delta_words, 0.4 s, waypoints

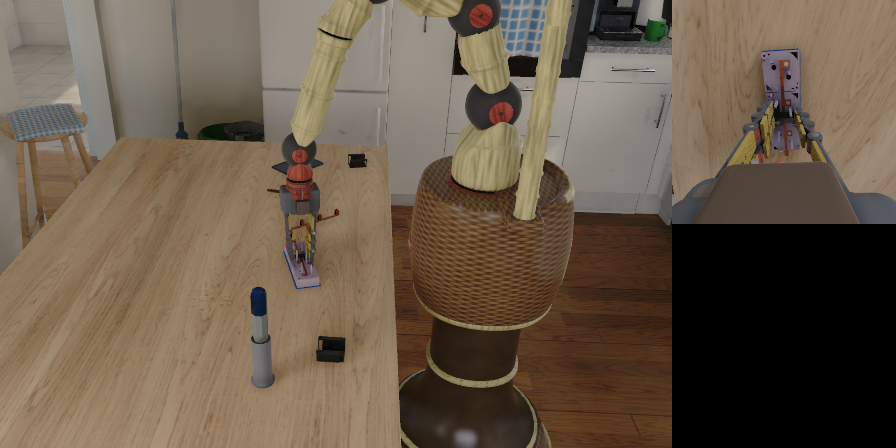R -78 896 1445, 0 100 0, -97 0 -23, 32. Base. Camera 944, 1 49 87, 100 -1 0

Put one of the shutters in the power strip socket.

R right 1 down 2 away 1 tipaway 0 close 6
